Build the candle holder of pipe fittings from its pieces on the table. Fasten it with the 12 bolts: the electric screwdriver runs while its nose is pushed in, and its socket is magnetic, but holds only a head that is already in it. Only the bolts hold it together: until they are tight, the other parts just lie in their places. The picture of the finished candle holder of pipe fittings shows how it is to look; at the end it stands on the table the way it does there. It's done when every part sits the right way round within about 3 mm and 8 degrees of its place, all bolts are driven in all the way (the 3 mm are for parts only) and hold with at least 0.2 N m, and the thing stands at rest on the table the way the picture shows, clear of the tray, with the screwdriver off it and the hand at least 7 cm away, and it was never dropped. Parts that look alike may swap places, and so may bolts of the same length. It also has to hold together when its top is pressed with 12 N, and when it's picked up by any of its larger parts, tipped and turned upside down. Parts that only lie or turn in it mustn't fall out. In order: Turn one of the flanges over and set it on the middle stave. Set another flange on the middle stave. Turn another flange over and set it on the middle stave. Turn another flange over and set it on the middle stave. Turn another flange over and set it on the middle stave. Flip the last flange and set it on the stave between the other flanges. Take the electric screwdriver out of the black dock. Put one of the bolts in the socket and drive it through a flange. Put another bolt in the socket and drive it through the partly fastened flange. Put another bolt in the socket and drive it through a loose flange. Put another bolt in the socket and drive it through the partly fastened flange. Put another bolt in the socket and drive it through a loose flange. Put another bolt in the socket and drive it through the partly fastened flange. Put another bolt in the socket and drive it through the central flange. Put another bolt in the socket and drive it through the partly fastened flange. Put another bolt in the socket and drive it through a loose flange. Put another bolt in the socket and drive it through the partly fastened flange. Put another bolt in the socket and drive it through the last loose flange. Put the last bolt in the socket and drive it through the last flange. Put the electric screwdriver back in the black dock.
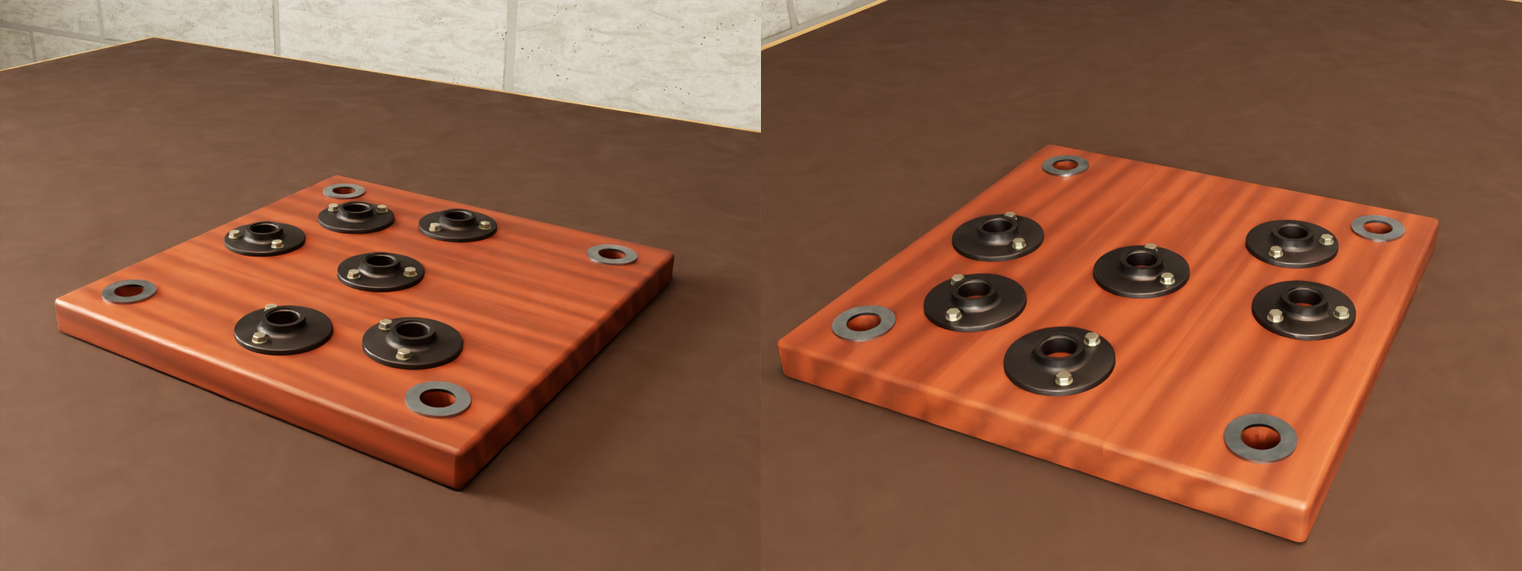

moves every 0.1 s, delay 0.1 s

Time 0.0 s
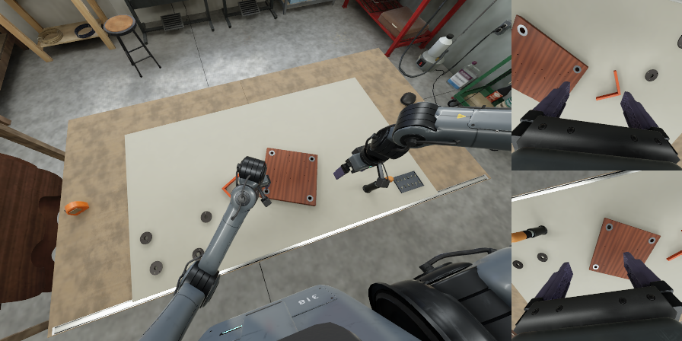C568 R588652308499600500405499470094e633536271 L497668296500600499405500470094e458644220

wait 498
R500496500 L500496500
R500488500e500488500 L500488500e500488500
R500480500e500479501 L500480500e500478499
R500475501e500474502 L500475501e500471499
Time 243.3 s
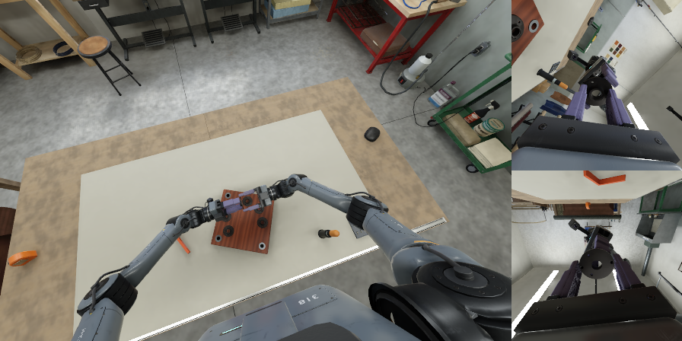C569 R486696284405499470529518406060e590637265 L486696285595498531485410541037e407634211

L500500500500500500496
hold
L500500500500500500496
hold
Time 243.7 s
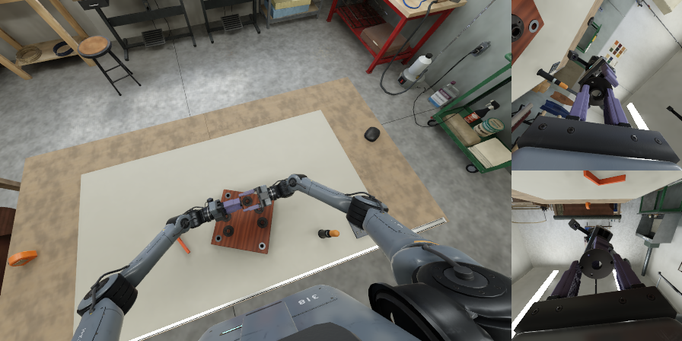C569 R486696284405500470529518406060e590637265 L486696285595498531485410541029e407634211

L500500500500500500496
hold
L500500500500500500496
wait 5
R500500500500500500517
hold
hold
hold
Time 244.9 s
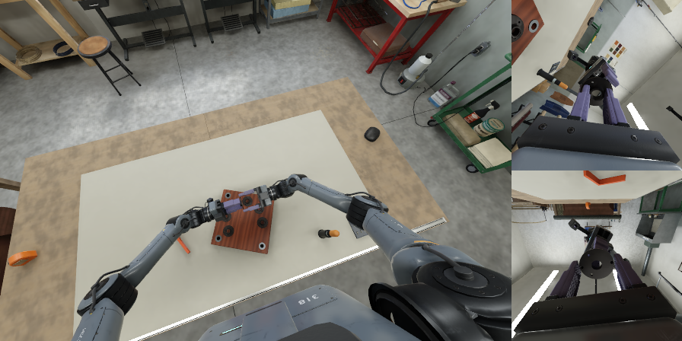C569 R486696284405499470529518406069e590637265 L486696285595498531485410541027e407634211

hold
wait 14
R502500501 L498500499
R505500502 L495500498
R511500503501500499500 L493502497498500501500
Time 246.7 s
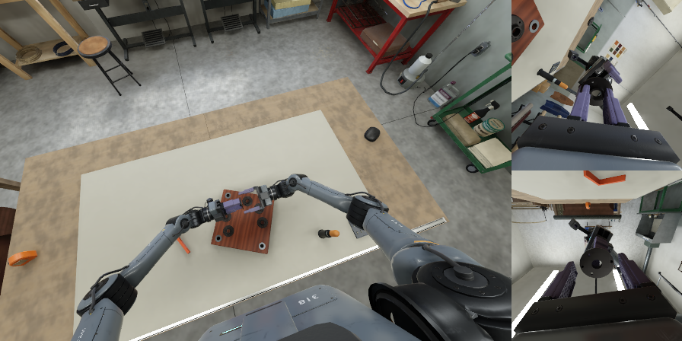C569 R487696285405499470529518406077e590637266 L485696285595498531485410541027e407634211

R519500505501500498500 L492505495494500502500
R526501506503500495500 L492509494487500505500
R531501506507500491500 L495514494481499508500
R535502505511499485500 L499518495475497510500
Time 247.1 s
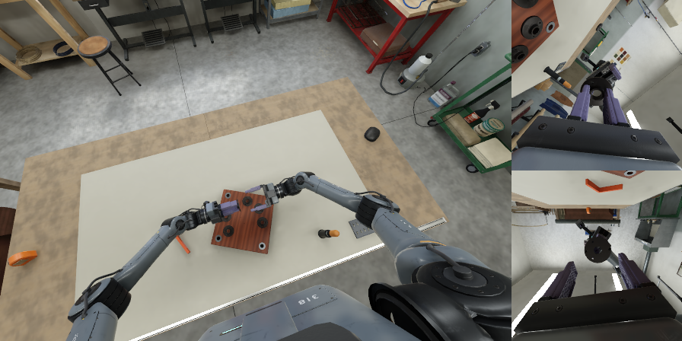C569 R494696287405504470530519406077e596635266 L482699283595505531488414550027e404632209

R537504504515498479500e545476498 L504522495471495512500
R537504504517497476500 L505523496469493513500
R538504504518496474500 L504523495469491514500e497498497
R539504504518495473500 L504523494470488515500
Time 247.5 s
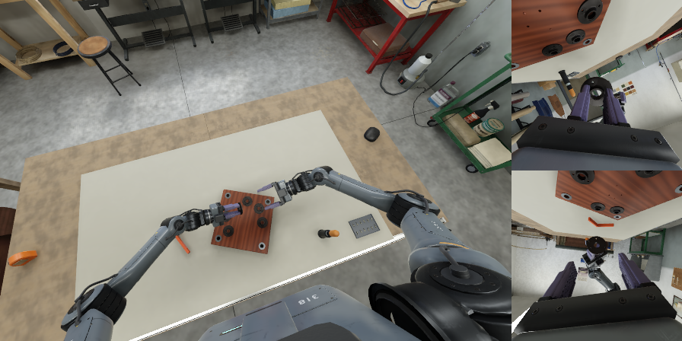C569 R510698289412538472539528412077e615626264 L483708281589535529496442581027e402632205

R540504504517494473500 L504523494471486515500
R541503505516492473500 L504523494472484515500
R541503506516491472500 L503522495474482516500
R541503505515491472500 L502521495476480516500
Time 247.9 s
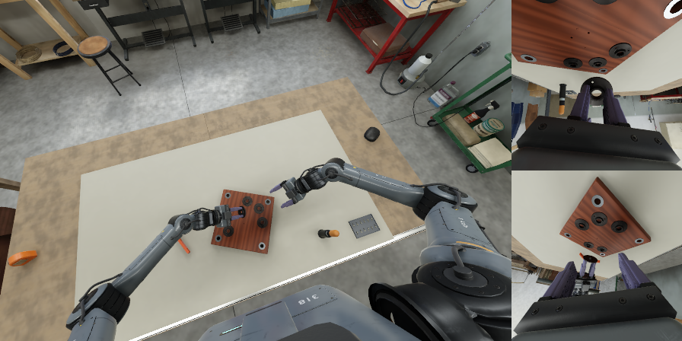C569 R530699291442580482562528427077e626614266 L484720277569569523482485597027e404633205

R542503504513491472500 L501521494477479517500
R540502504511491473500 L502520493478478517500
R537500504510491475500 L502520494481476518500
R529500503507493480500 L502520494483475519500
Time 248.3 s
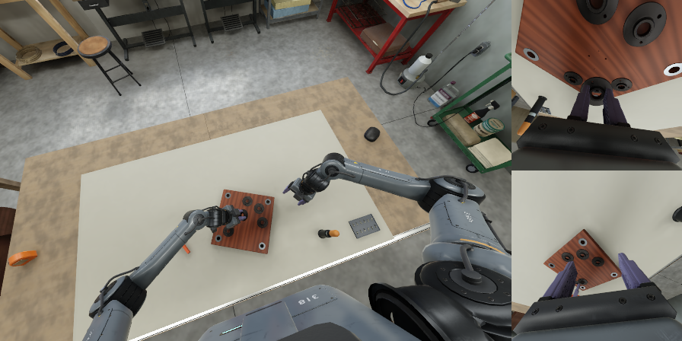C569 R548700292481598494579512440077e627609271 L485729275542590514451509587027e412637209

R519500501504496486500 L502520493485474519500
R510500501502498492500 L502518494488476518500
R503500501501499497500 L502515495490479517500
L501511496493483514500
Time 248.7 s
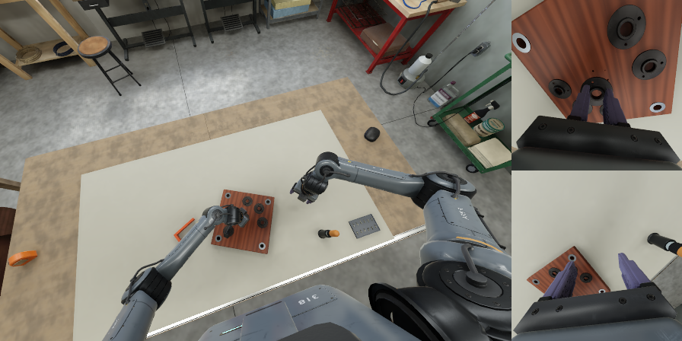C569 R556700293499600500584501446077e624609274 L486737272512599505421507561027e426642213

L500507497496489509500
L499504498499494505500
hold
hold
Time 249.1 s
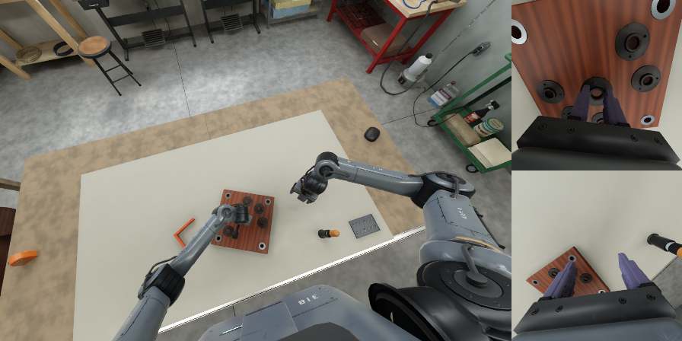C569 R556700293499600500584501446077e623609274 L486740271499600500412499548027e435644215

hold
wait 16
L500502500
L500505501500500501500
L501507502
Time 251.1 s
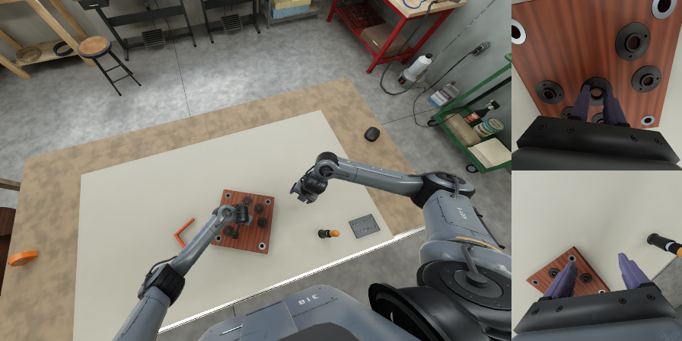C569 R555700293499600500584501446077e623609274 L486740271499600501412499548027e435644215

L501509502501500501500
L500510501
L500508500
L500506500
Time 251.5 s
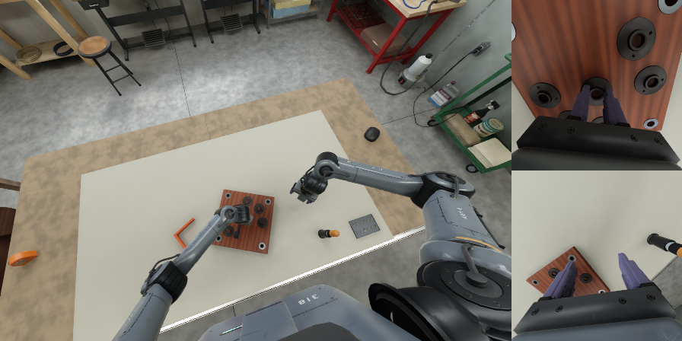C569 R555700293499600500584500446077e623609274 L486745271498600501412497548027e437644217

L500505500
L500504500
L500503500
hold
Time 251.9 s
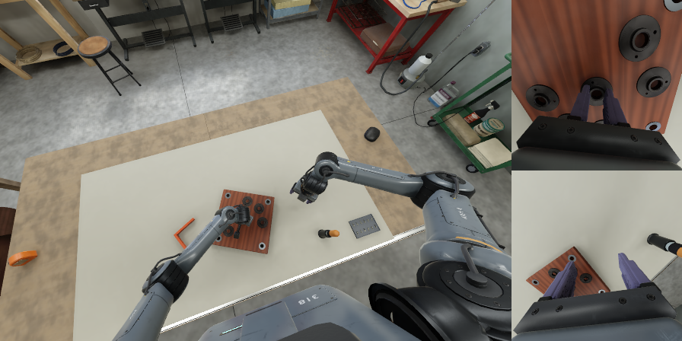C569 R555700293499600500584501446077e623609274 L486747271498600501412497548027e438644218

L501500499
L500500499
L499500498
L498500499
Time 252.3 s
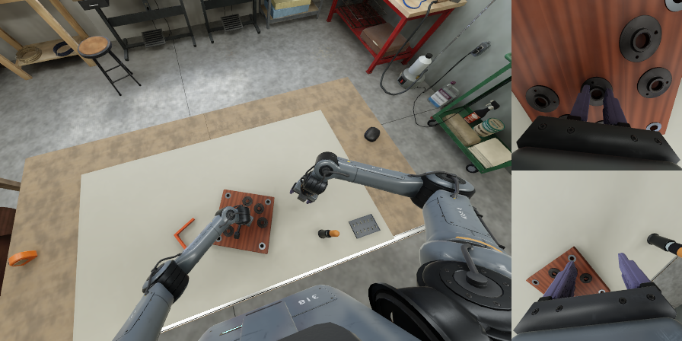C569 R556700293499600500584501446077e623609274 L486747271498600501412497548027e438644218

L499501501
hold
L501500501
L501500501
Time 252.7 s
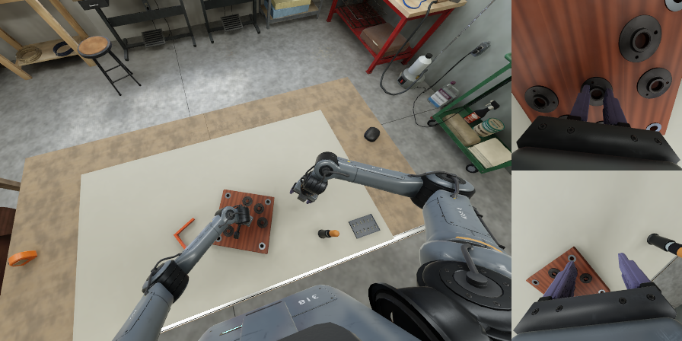C569 R555700293499600500584501446077e623609274 L486747271498600501412497548027e438644218

L501500500
R500500500 L501500499
L500500498
L499501499
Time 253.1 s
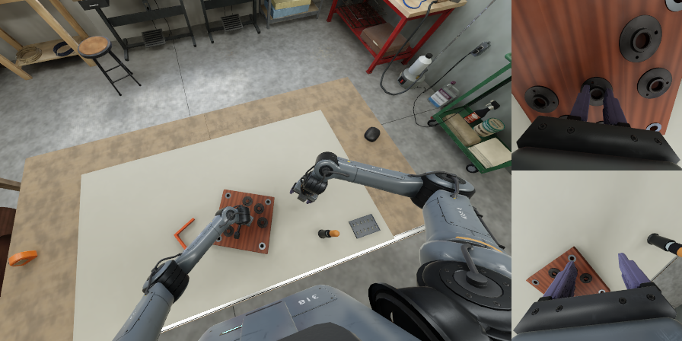C569 R555700293499600500584501446077e623609274 L486748271497600502412497548027e438644218

hold
L499501500
L500502500
hold
hold
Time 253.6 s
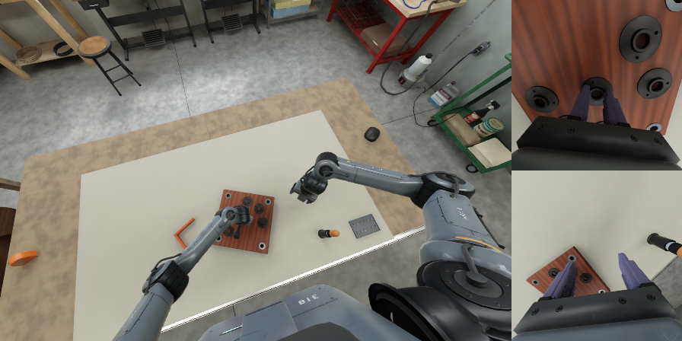C569 R555700293499600500584501446077e623609274 L486748271498600501412497548027e438644218

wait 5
L500501500
L500500499500500500517
hold
hold
hold
hold
L500500500
hold
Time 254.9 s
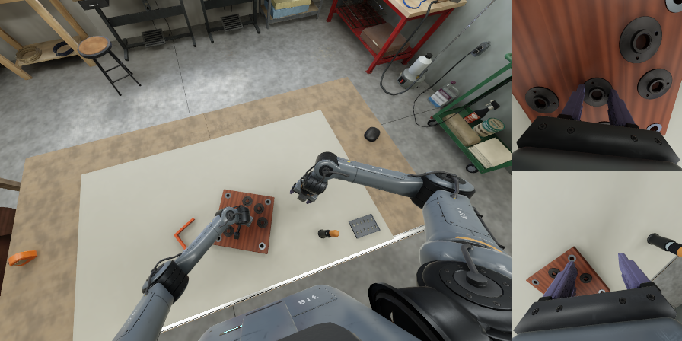C569 R555700293499600500584501446077e623609274 L486748271498600501412497548044e438644217

L500498501
L500495501
L500490500
L501485500e495499500
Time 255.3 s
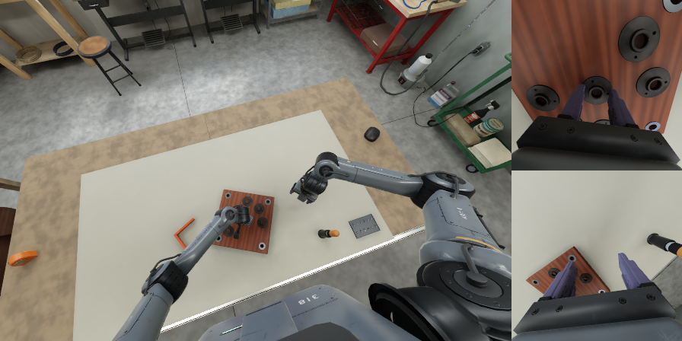C569 R555700293499600500584501446077e623609274 L486746271498600502412497548044e437644217

L501482501
L501482502
L500486500
L500491500
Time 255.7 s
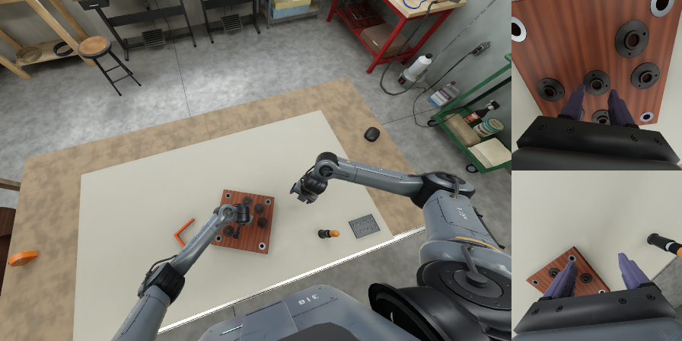C569 R555700293499600500584501446077e623609274 L487738271498600502412497548044e435644216

L500496501
hold
hold
L500499500
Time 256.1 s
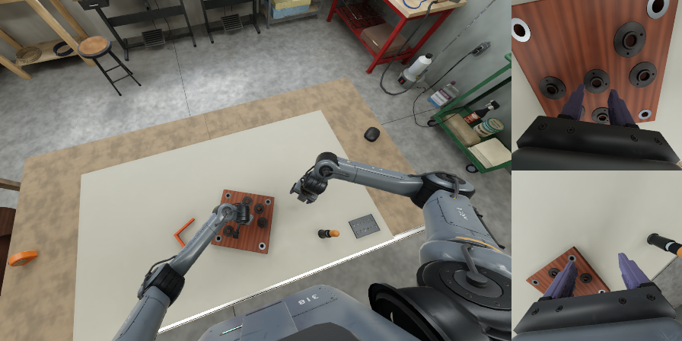C569 R555700293499600500584501446077e623609274 L487737271498600501412497548044e435644216

hold
hold
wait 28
L500499500500501500516
L499495500500506500500
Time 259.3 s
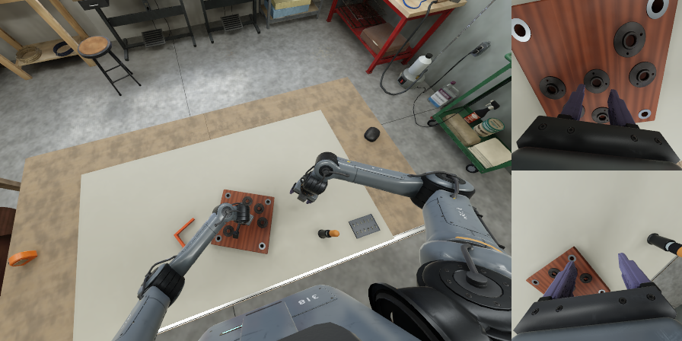C569 R555700293499600500584501446077e623609274 L487736272498600501412497548044e435644215

L497489502500513500500
L494480504499523500500
L492471505499533500500
L490464506499541500500
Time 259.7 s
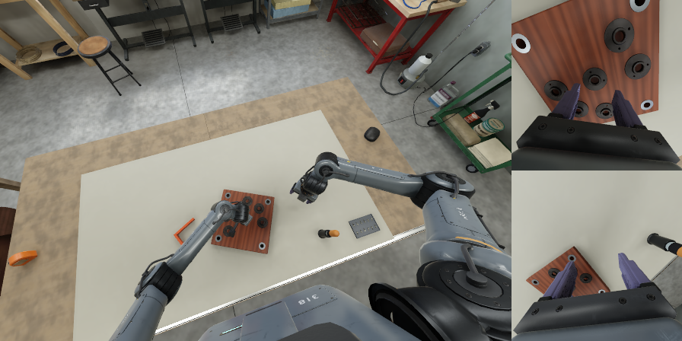C569 R555700293499600500584501446077e623609274 L485731272498600501424498565060e433643217

L489461507499545500500
L489460509499547500500e480475535
L489461509499546501500e473462546
L488464509498542501500e474458543
